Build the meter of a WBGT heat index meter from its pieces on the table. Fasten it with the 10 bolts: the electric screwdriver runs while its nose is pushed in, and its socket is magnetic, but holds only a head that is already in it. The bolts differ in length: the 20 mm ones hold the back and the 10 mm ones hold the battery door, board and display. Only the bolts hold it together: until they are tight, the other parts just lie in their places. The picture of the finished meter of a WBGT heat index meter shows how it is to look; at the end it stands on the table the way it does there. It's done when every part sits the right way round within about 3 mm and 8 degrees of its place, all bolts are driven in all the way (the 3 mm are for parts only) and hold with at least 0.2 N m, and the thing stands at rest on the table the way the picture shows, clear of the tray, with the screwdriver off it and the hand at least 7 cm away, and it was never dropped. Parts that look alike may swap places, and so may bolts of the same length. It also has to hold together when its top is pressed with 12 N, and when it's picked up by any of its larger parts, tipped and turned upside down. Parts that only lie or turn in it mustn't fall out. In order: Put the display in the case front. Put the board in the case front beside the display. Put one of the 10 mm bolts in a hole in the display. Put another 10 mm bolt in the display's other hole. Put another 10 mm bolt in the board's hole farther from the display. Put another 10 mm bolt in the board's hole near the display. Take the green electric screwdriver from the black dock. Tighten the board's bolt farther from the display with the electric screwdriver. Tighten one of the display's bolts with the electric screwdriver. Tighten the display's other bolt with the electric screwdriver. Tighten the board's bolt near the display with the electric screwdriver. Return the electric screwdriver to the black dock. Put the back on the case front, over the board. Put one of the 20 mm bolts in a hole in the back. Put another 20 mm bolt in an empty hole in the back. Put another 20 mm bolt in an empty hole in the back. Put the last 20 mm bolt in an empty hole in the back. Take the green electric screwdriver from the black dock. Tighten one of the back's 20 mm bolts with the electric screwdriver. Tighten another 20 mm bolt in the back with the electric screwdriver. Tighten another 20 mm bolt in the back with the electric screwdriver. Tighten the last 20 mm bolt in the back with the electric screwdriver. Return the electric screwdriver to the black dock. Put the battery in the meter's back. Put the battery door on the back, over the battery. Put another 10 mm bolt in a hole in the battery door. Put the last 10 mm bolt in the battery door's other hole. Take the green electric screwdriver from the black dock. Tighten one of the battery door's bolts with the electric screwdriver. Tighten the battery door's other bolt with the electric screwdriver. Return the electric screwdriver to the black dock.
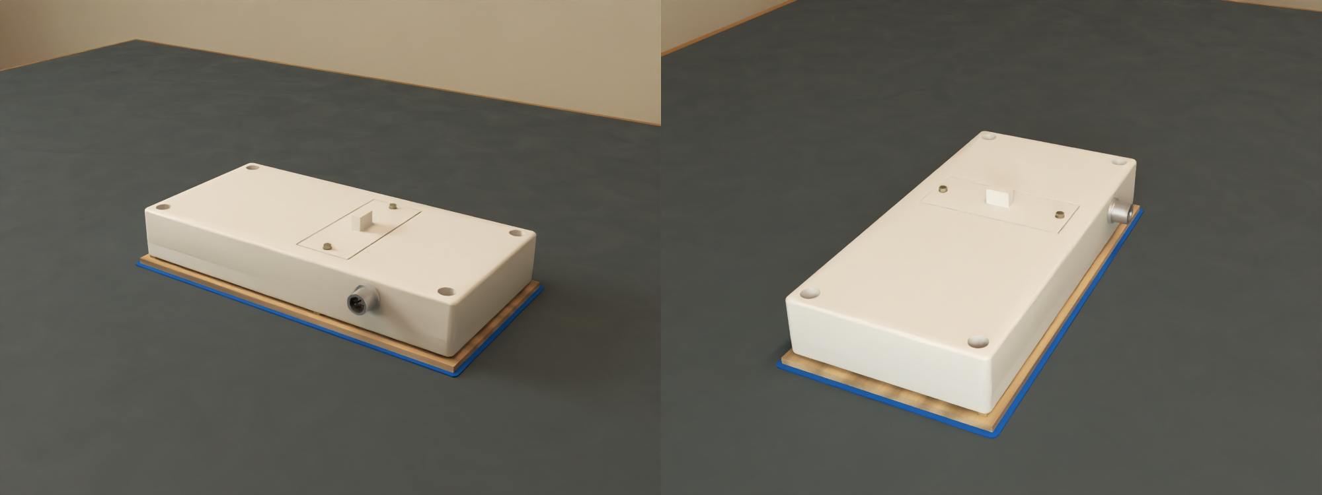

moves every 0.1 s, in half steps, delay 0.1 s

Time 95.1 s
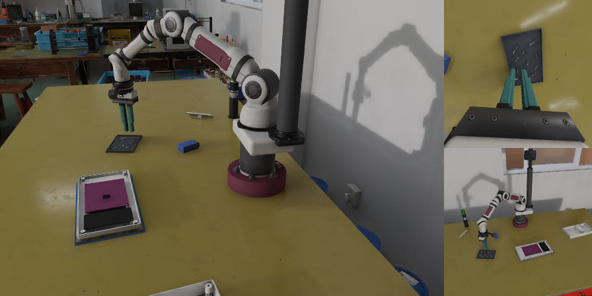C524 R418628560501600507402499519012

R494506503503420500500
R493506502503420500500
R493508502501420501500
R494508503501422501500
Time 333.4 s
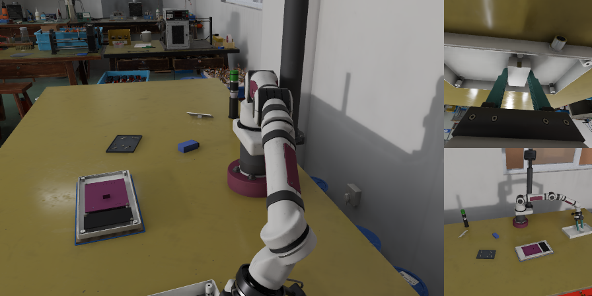C524 R490637340454587483536500407040

R502460507506496500500
R503450524513490498500
R503446544524480492500
R504444561535472488500
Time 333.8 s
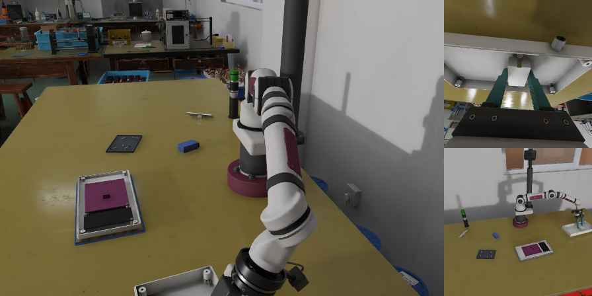C524 R490629342455588484540504408040

R505442569541468488500
R502442572543466488500
R499444572545466487500
R496452572545466487500
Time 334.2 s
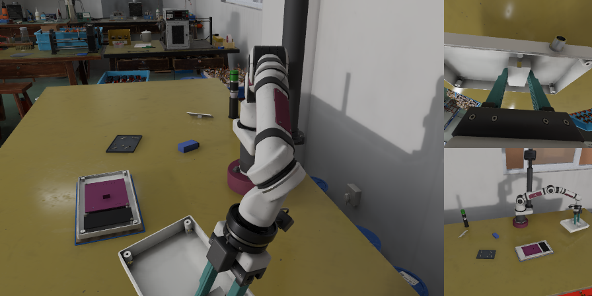C524 R491617355465594499560522423040

R495458571545466487500
R495466571545466487500
R495470571543466488500
R493480570545464489500
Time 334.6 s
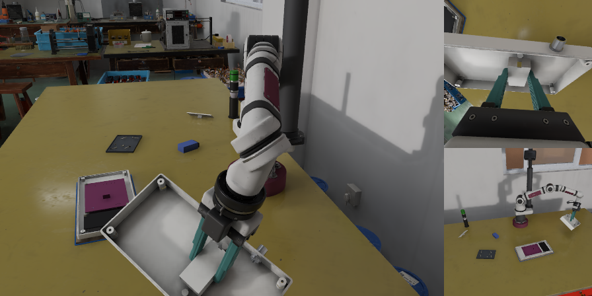C524 R490608369471594520580535451040

R493488570546464488500
R493496570546466488500
R491502573545466487500
R489508574543466488500
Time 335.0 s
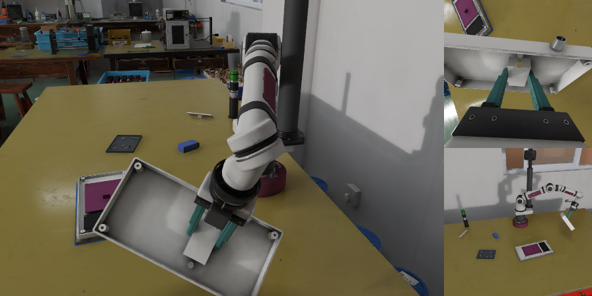C524 R488605383471587541591538485040

R489514577543466488500
R491520578546464488500
R488526578546464488500
R485530581545464489500
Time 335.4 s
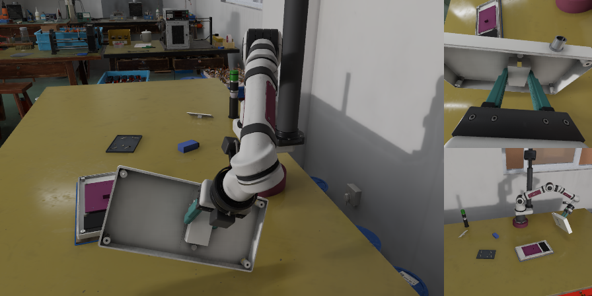C524 R485608399466574557594528520040

R486532584543466488500
R485532581541466488500
R484534577539470490500
R486528560532476491500
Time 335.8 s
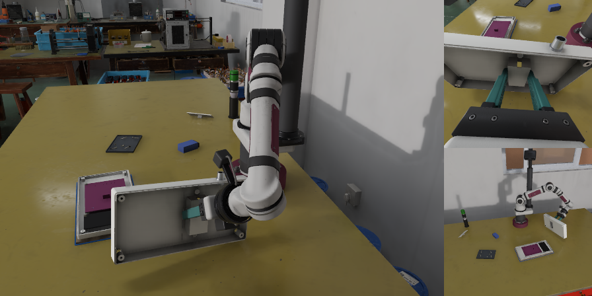C524 R482614415455558567586510549040

R490518537520486493500
R497508519510494498500
R499502507503498500500
hold
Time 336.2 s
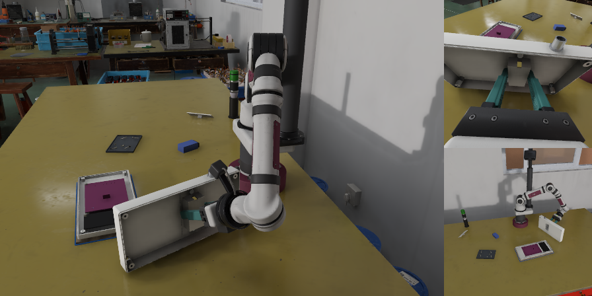C524 R479619423449550570580497560040

hold
hold
R500500500501500501500
hold
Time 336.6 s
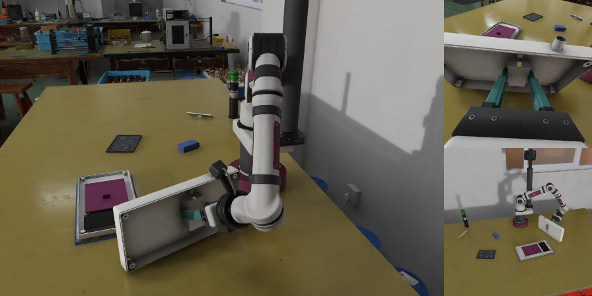C524 R479619424449550570580497560040

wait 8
R500500500
R500502500
R500504500
R500506500
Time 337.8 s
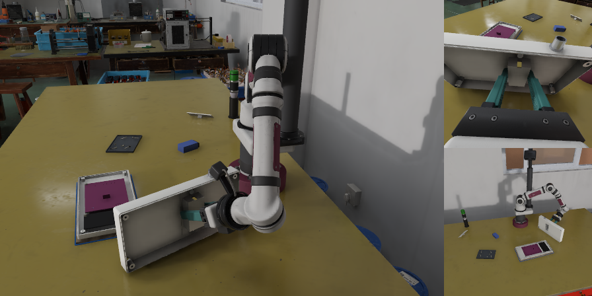C524 R479619424449549570580497560040

R500506500500500503500
R500506500
R500506497501500501500
hold
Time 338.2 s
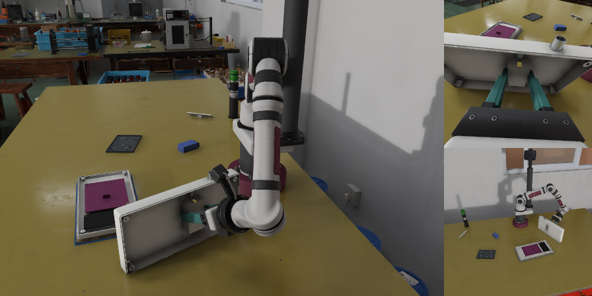C524 R479620424448549570580497560040

R500498500
hold
hold
R500500500
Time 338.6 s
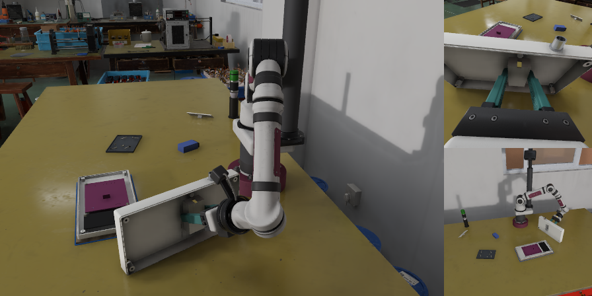C524 R479621424448548571580497560040

hold
hold
hold
R500500500500500500514
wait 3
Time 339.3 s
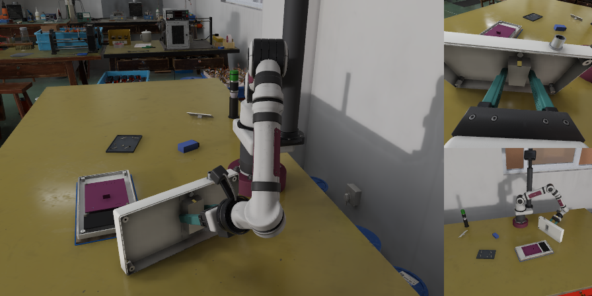C524 R479621424448548571580497560054

hold
R503498494
R508494488
R516486477
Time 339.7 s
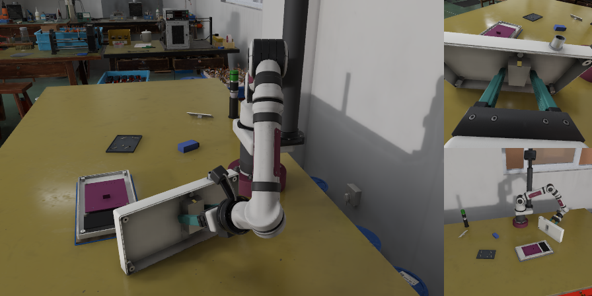C524 R479620423448548571580497560054

R524478468
R523480469
R516488479
R507494490
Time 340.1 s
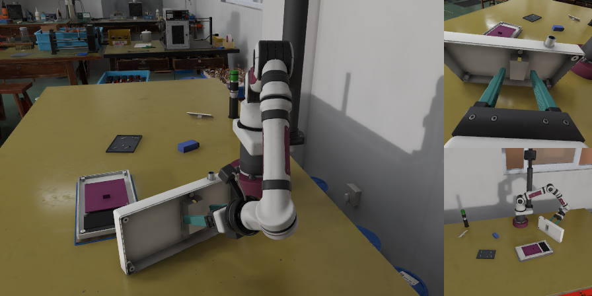C524 R484617418448548571580497560054

hold
hold
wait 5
R501494499497502497500
R504484496495506493500
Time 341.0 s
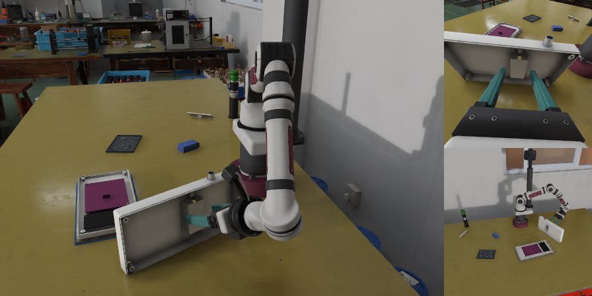C524 R484616416448548571580497560054

R507462490488518486500
R509440484481532477500
R504420484473542467500
R494410489470548462500
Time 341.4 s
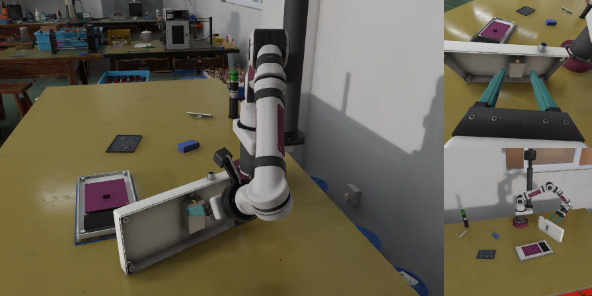C524 R486609415463559572586494550054

R479406497468552460500
R468408506467552459500
R460416515465554458500
R456428522465556455500
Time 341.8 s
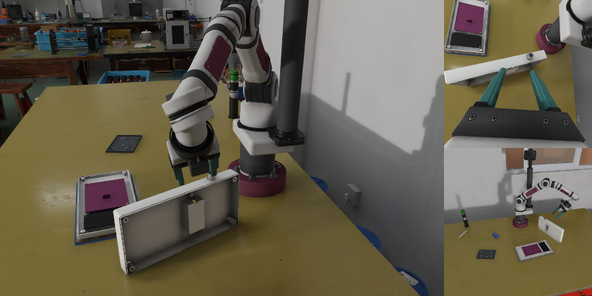C524 R483591414507579560595476521054

R453446530465556455500
R451464539465556455500
R454486545464556456500
R461506549464556456500
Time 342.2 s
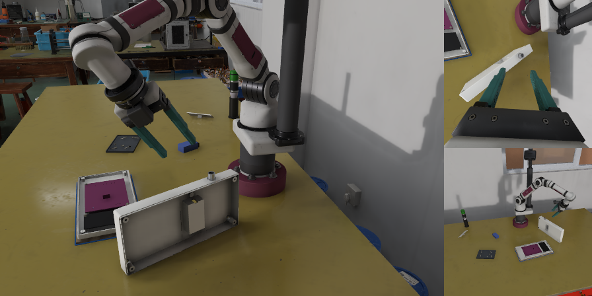C524 R476581420551581527585448495054

R474528549465556458500
R482546549464556456500
R492558541464554456500
R500566533465554458500
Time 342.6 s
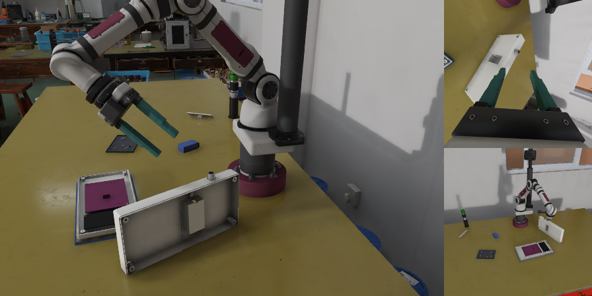C524 R471586429577561481559421482054

R508574521465556458500
R516578509465556458500
R520570493468552460500
R519558482472546466500
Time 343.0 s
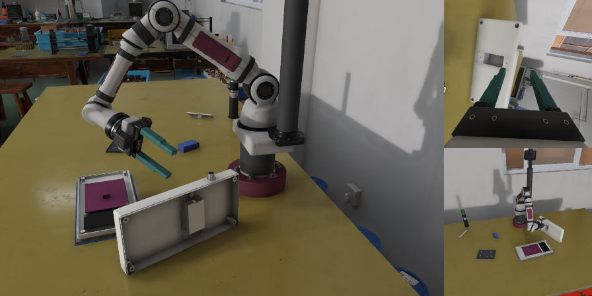C524 R474600432574524438523403489054

R515540484481532477500
R509522490490518488500
R504510496497508494500
hold
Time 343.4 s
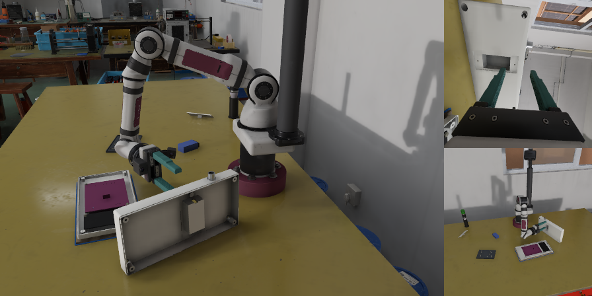C524 R477608428559500419503400502054

hold
hold
hold
hold
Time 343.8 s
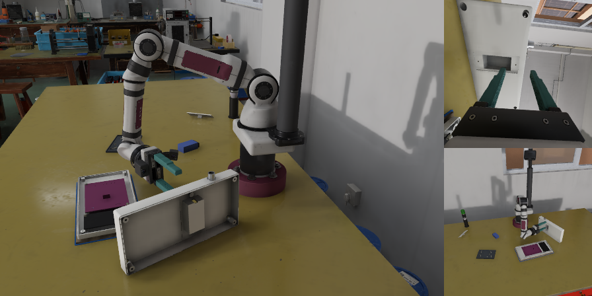C524 R477608428558499418502400502054

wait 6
R503500497
R511500488
R519500476
R527500468
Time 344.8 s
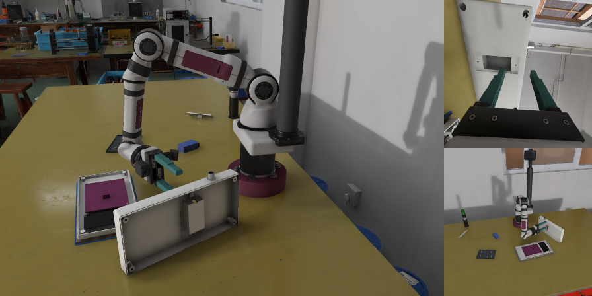C524 R478609427558500419502400502054

R529500465499500499500
R525500469
R517500478
R509500490
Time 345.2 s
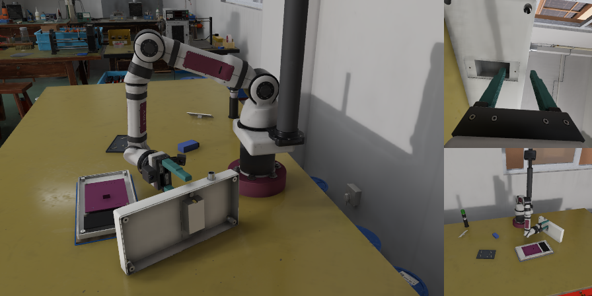C524 R484608420558499419501400503054

R503500497
hold
R500500500500500500460
R500500500500500500460
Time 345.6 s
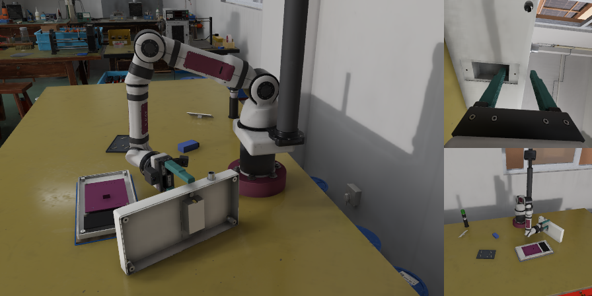C524 R485608419558499419501400503054

R500500500500500500460
R500500500500500500461
hold
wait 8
R500496500
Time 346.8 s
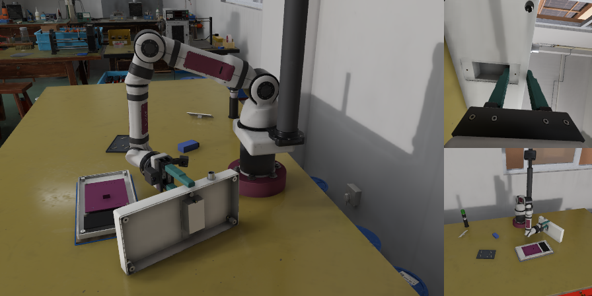C524 R485609419558499419502400503035

R499488499
R497480500500500503500
R499472504500498506500
R495470514503494511500
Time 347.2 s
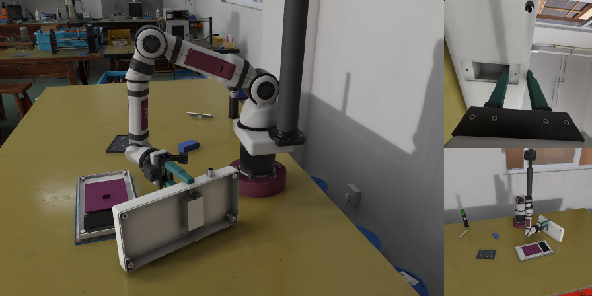C524 R485606419558500419503400502035

R489470530507486522500
R484470545509478532500
R481474553510474539500
R481480556510474542500
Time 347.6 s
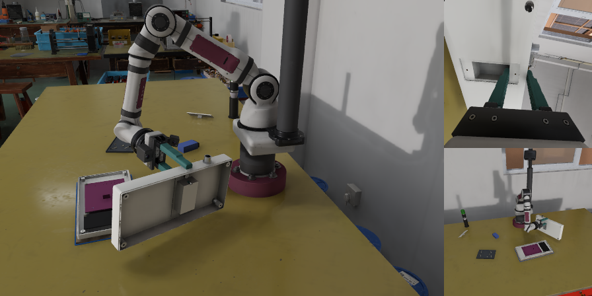C524 R482600426565516426521402497035

R481490556512474543500
R480502552512472543500
R474512549513472545500
R471518547513472545500
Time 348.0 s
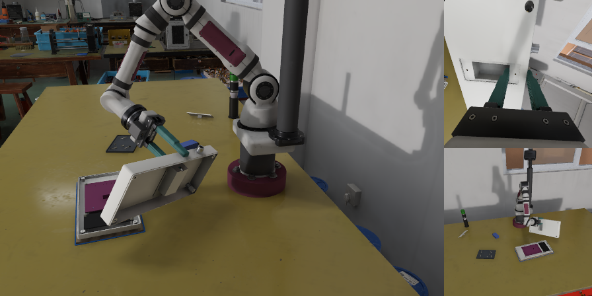C524 R477600438569543442550414495035

R468522544513472545500
R464524543513472545500
R457522542513472545500
R450522541515472546500
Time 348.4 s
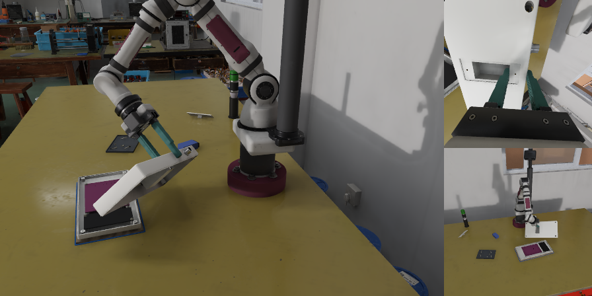C524 R469605448560569460575434500035

R442522540515472546500
R437526537513472545500
R431534537513472545500
R425542540512472546500
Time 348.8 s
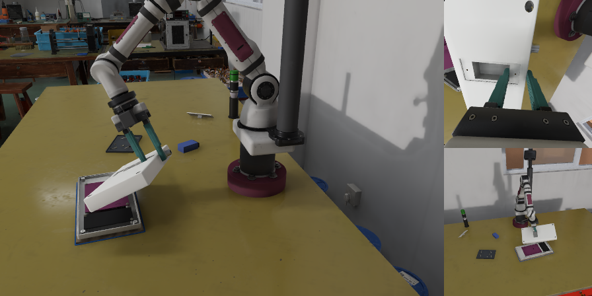C524 R456610456542588478591460511035

R420550543514474548500
R419558545513474545500
R423562543513474542500
R437554537510480536500
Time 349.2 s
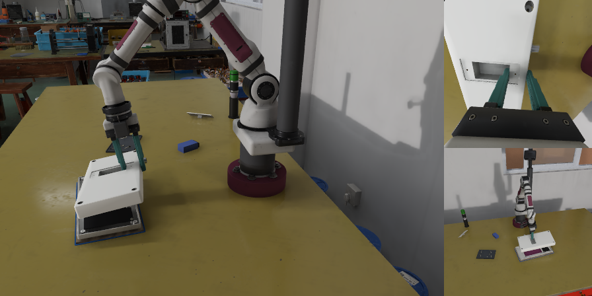C524 R438621465516599493595487527035

R460536523507486525500
R479518511503492514500
hold
hold
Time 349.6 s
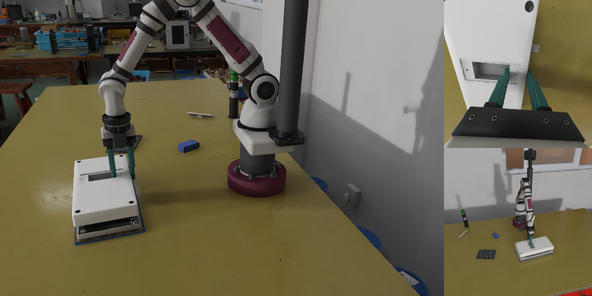C524 R431627470501600498594500535035

R500500500499500501500
hold
hold
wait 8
R500504500
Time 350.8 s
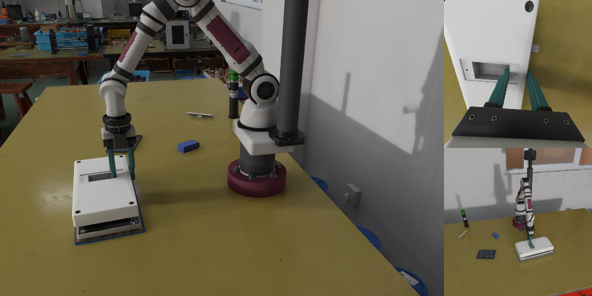C524 R431628470501600498594500535035

R501512501
R501518501
R501520501499500501500
R500516500
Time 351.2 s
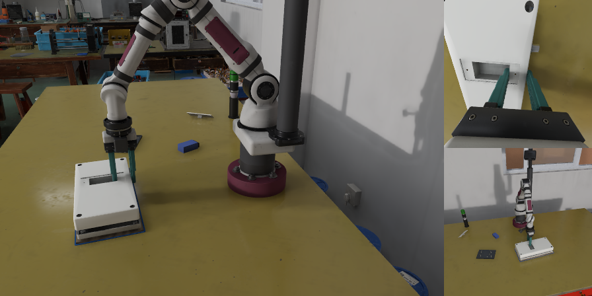C524 R431631470501600498594500535035

R500510500500500500514
R499504499500500500507
hold
hold
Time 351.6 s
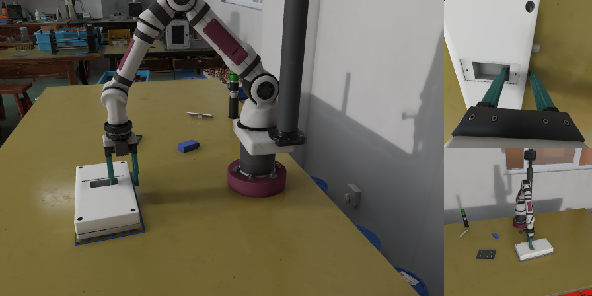C524 R431633470501600498594500535049

hold
R501500499
R503500494
R501500493
R501500493
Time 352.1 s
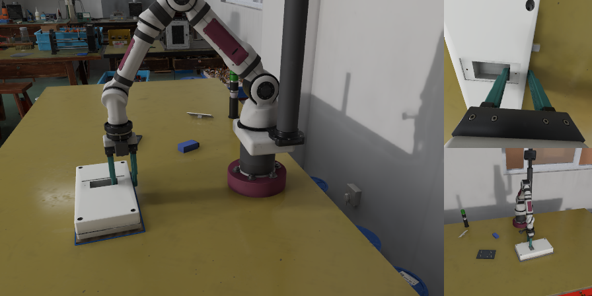C524 R431633469501600498594500535042

R501500493
R503500494
R503500494
hold
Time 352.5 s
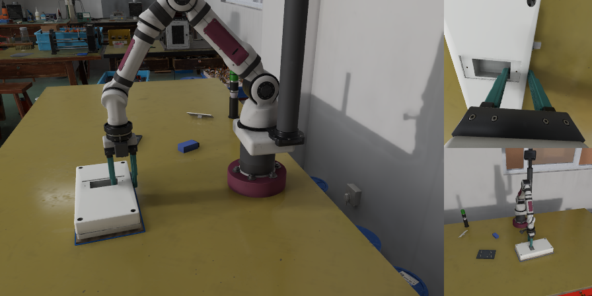C524 R431633468501600498594500535042

R501500499
R503500503
R505500507
R506500508
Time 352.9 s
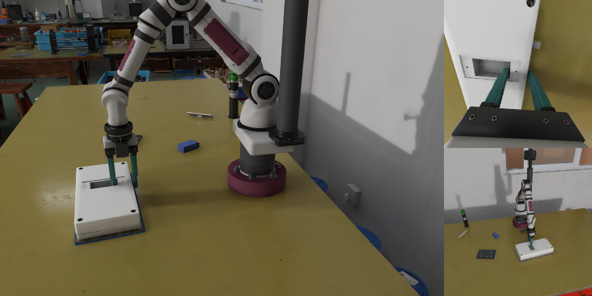C524 R432633468501600498594500535042

hold
R503500503
R504500501
R504500501500500500528
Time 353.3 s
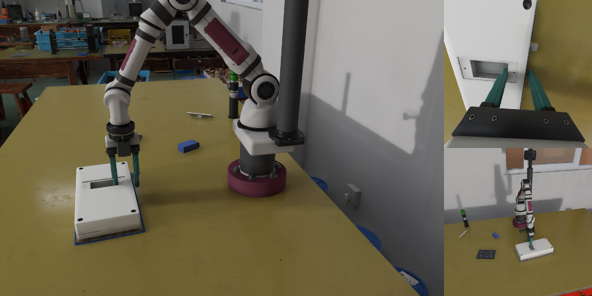C524 R432633469501600497594500535042

R500500503
R494500503
R486502501
R484504499
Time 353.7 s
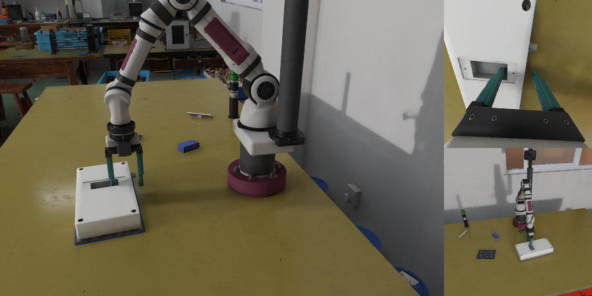C524 R432633469501600497594500535069

R486506501
R486508501
R490506499
R494506500
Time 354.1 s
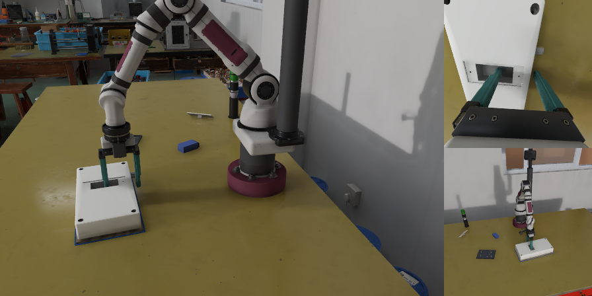C524 R429634469501600497594500535070

hold
R500504500
hold
hold
